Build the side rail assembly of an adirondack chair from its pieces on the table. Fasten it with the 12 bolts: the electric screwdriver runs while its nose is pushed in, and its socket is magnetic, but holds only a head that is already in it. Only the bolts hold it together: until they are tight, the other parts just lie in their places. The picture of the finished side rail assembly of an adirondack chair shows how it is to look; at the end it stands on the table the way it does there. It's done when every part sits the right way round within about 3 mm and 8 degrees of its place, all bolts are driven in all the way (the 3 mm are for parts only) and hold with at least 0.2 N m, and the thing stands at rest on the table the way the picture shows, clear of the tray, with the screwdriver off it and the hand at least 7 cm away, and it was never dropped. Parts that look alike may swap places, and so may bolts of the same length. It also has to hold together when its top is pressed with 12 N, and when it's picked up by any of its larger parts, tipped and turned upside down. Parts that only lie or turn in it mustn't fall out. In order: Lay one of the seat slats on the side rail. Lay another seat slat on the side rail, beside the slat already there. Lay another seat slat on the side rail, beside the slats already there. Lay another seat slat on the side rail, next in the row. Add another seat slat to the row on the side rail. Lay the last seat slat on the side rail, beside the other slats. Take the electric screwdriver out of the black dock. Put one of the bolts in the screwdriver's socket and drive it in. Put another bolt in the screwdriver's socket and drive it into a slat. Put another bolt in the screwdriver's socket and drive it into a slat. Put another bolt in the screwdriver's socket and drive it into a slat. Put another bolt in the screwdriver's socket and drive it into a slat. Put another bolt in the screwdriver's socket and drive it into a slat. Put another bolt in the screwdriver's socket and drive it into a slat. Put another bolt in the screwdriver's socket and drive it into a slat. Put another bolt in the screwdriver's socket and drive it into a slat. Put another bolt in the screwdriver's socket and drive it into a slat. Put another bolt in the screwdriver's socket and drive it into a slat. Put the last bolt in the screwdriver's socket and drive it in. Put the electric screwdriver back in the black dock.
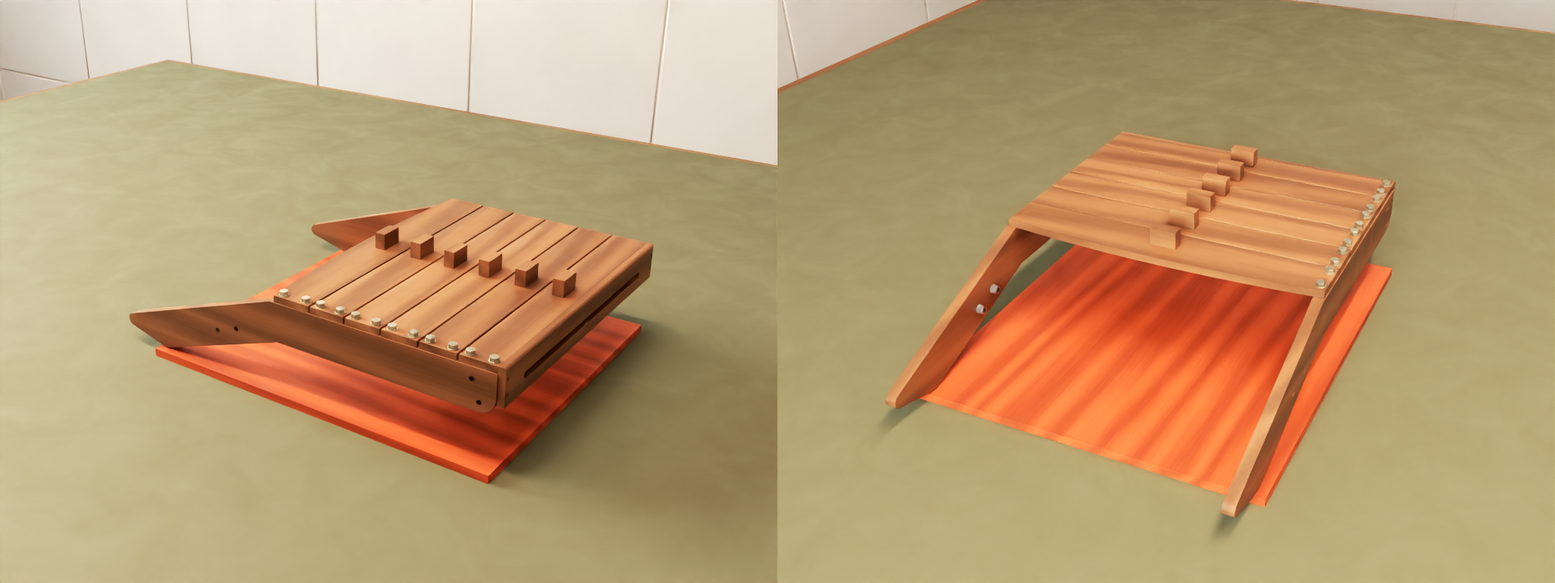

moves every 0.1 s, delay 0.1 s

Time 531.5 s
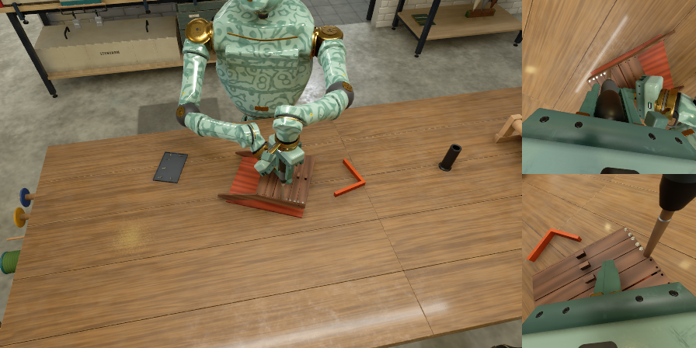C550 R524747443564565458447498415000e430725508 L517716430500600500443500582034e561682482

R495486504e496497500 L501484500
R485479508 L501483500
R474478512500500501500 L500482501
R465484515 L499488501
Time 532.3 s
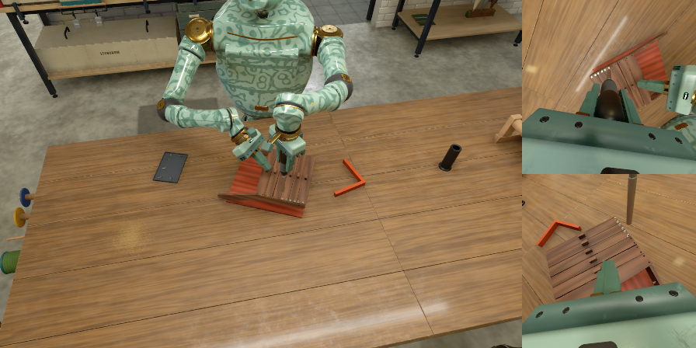C550 R505738451562566458447496415000e410722513 L517707430500600500443500582034e559675482

R454501517502498505500
R454501516502498505500
R454501516501497506500
R453501517502497507500
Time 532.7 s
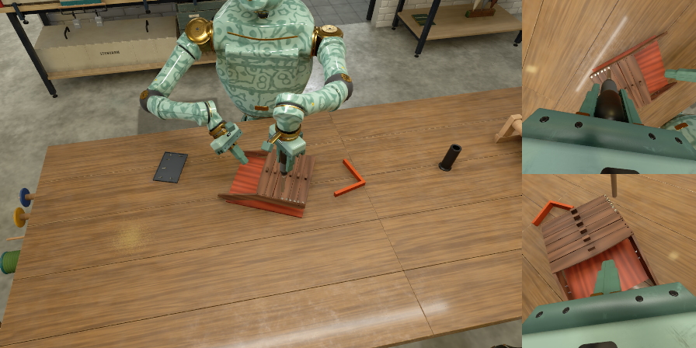C550 R483738459558572461450494414000e393718522 L517707430500600500443500582034e559675482

R453501518503497508500
R453500518503497509500
R453500517503496510500
R453500517503496510500
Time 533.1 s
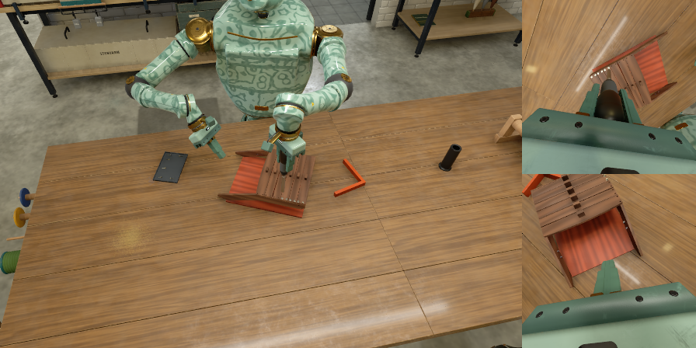C550 R462739466551579465454491412000e380710532 L517707430500600500443500582034e559675482

R452501518504495511500
R452503518505495512500
R452505517505495513506
R452510516505494514500
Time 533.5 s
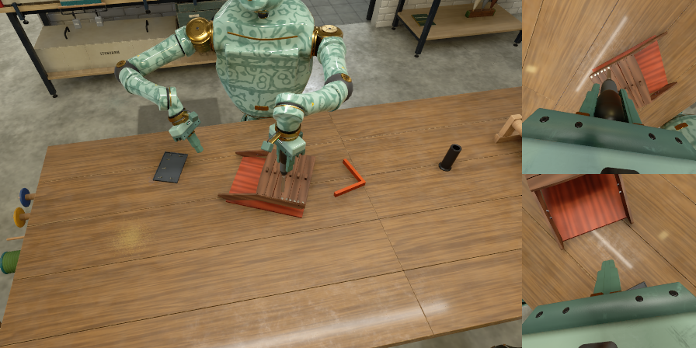C550 R441740474539588473462489408000e370701542 L517707430500600500443500582034e559675482

R453516517507493515506
R455521517508493516500
R456524517508493517504
R460524516508493516500
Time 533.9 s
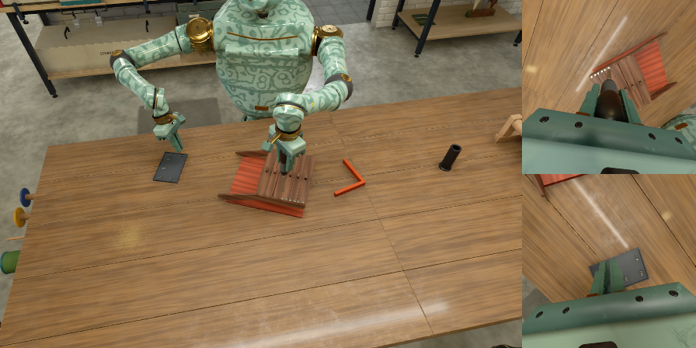C550 R421747481521597485474490404006e367695549 L517707430500600500443500582034e559675482

R466522513507494514500
R474518510506495511500
R482512508504496507500
R490506505502498504500
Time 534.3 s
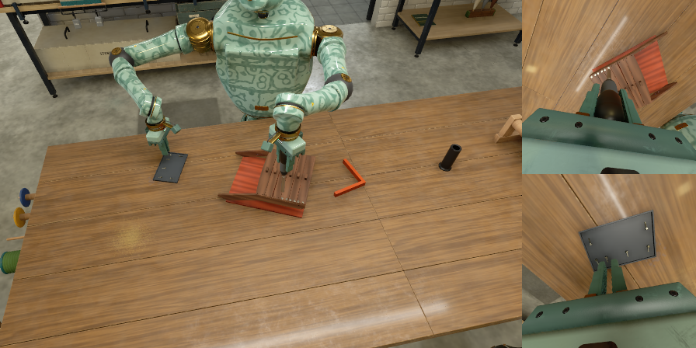C550 R406756487502600496484496401010e366694551 L517707430500600500443500582034e559675482

hold
hold
hold
hold
hold
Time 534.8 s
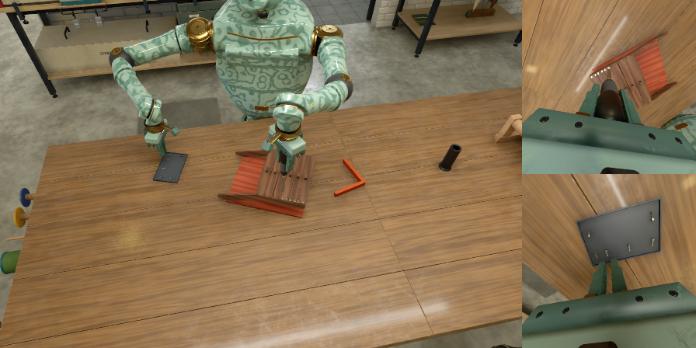C550 R403758488498600498486498401010e366694551 L517707430500600500443500582034e559675482

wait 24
R500505501
R501513502
R501517502500501500500
R501515502
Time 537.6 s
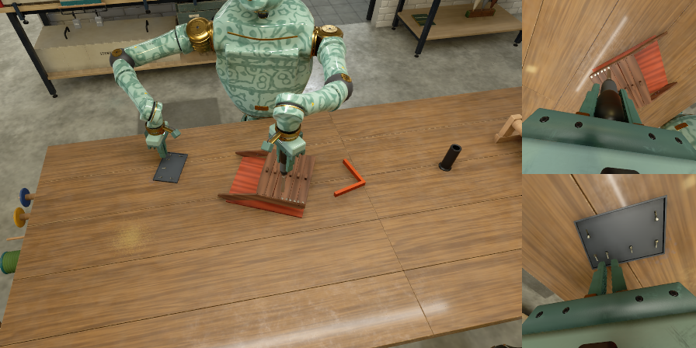C550 R403762488498600498486498401010e366695551 L517707430500600500443500582034e559675482

R501511501
R500508501
R500506501
hold
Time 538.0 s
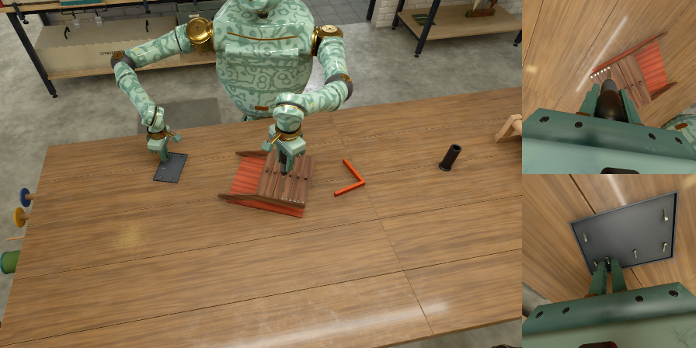C550 R403767489498600498485498401010e367698551 L517707430500600500443500582034e559675482

hold
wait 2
R500499500500500500497
hold
R500499501500500500497
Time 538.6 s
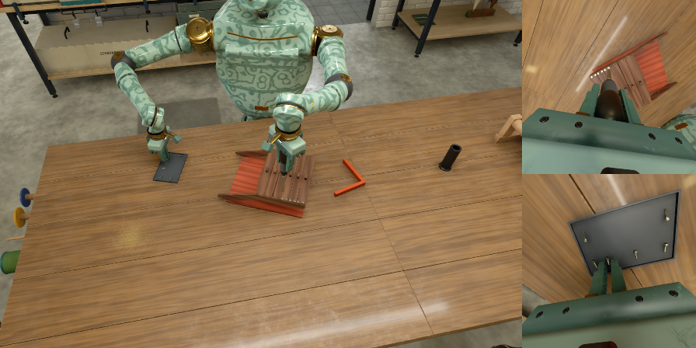C550 R403767489498600498485498401009e367698551 L517707430500600500443500582034e559675482

hold
hold
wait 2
R501500500500500500508
hold
